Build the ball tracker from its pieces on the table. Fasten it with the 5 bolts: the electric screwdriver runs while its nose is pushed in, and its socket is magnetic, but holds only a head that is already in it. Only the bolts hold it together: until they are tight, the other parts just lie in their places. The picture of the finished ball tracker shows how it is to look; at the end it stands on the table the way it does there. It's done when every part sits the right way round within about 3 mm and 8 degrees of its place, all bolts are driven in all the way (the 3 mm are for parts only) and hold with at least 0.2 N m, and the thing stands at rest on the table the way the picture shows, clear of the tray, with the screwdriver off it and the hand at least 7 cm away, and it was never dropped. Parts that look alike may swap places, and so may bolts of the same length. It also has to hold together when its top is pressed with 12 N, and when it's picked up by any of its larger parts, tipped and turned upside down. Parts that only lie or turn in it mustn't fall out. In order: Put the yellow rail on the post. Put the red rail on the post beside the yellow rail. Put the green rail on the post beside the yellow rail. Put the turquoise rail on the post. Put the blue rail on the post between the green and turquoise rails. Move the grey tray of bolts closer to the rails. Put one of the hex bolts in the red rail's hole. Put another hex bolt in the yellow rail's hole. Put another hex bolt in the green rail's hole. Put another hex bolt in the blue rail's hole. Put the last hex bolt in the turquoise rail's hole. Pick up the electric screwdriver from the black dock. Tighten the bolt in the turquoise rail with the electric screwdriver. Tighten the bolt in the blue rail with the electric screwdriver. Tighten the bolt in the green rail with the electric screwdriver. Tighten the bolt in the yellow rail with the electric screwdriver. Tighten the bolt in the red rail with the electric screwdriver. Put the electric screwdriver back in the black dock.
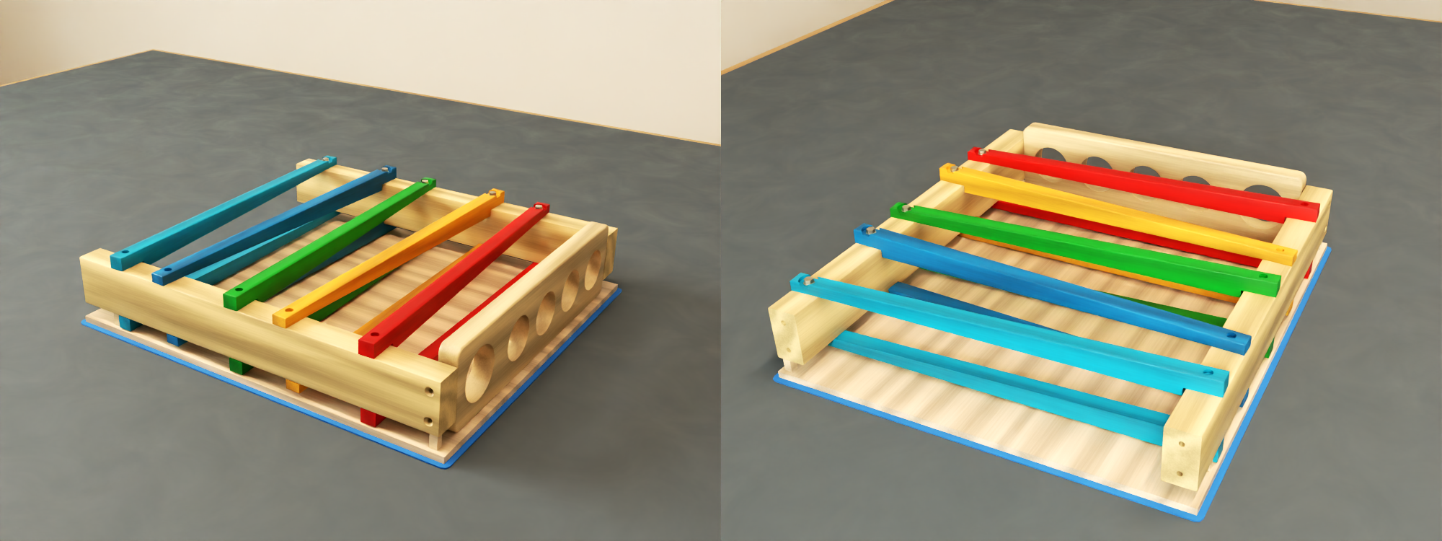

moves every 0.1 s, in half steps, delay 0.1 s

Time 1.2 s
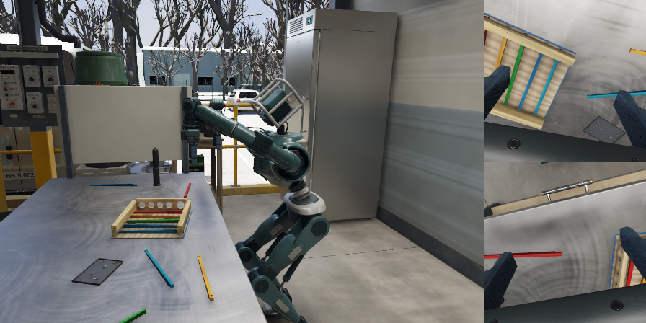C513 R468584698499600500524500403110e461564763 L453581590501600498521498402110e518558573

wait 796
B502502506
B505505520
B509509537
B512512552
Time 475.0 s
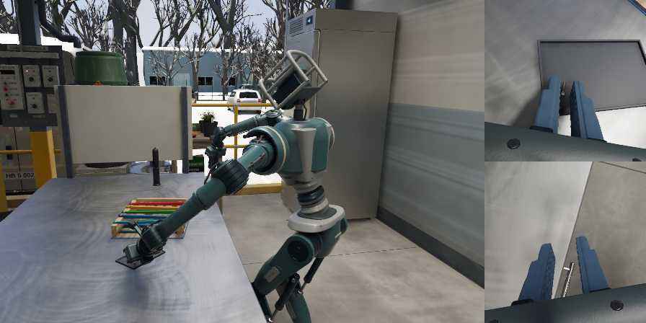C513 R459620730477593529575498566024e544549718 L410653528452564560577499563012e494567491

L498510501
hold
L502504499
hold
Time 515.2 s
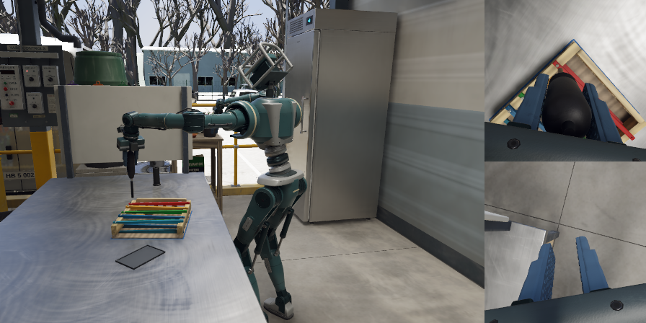C513 R452589849478593529576498565024e539526826 L375597638486597522581498558036e453541601

L500484389500492500500
L502480390499494498500
L502478390500494500500
L503480392500494500500
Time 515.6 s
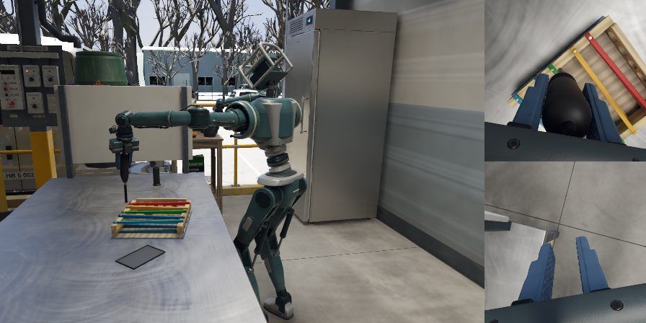C513 R452589849478593529576498565024e539526826 L376594615486597521578498562036e458538599

L503482396498494501500
L503488410498496501500
L503498428500496500500
L501514446499496498500
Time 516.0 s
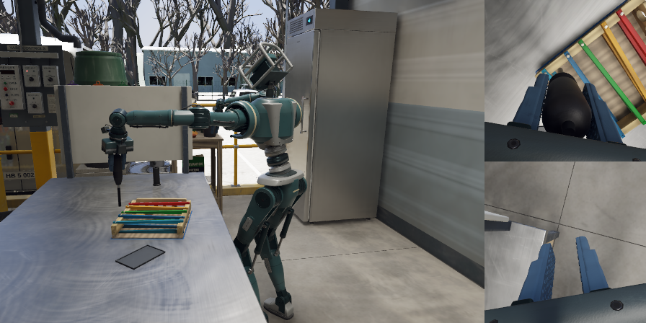C513 R452589849478593529576498565024e539526826 L376591593484597520576499565036e458538599

L498528463
L498536483
L498534496
L501524502
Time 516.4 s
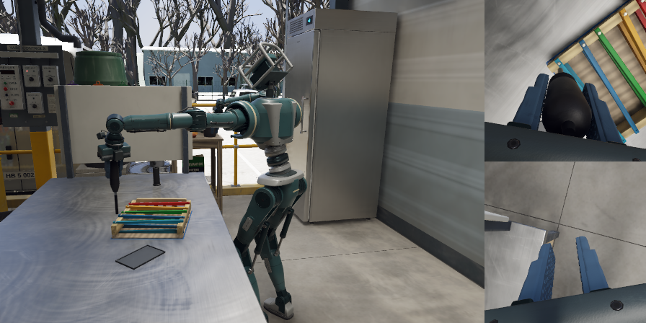C513 R452589849478593529576498565024e539526826 L376597585485597520575498567036e454540601

L501514502
hold
hold
hold
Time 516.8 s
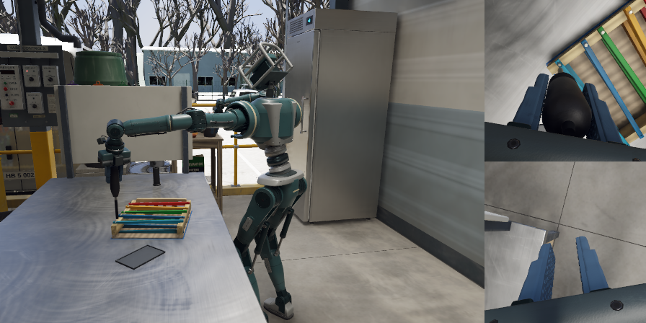C513 R452589849478593529576498565024e539526826 L376601585485597520575498567036e454540601

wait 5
L502498499501500502500
hold
L500496500
L500496500
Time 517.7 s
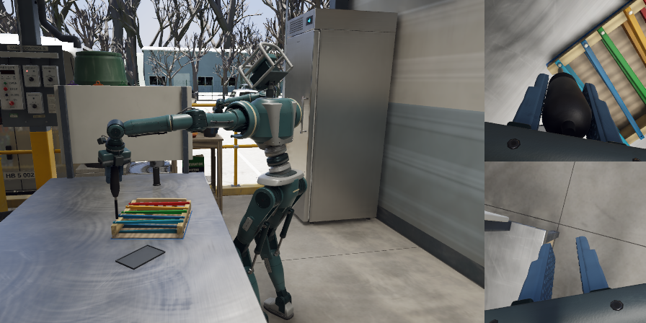C513 R452589849478593529576498565024e539526826 L376601585484597520575498567036e455540601

hold
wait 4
L498498501
L495500503
L492500506
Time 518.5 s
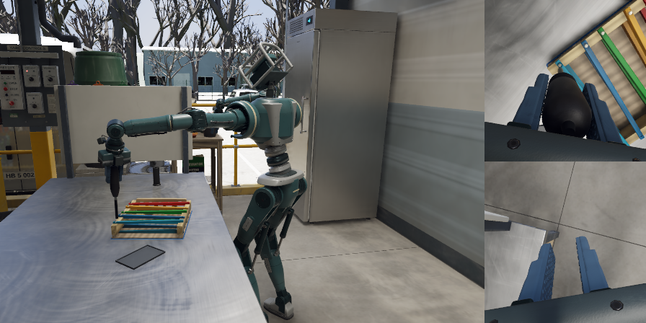C513 R452589849478593529576498565024e539526826 L376600585484597520575498567036e454540601

L492500506
L495500504
L500502500
hold
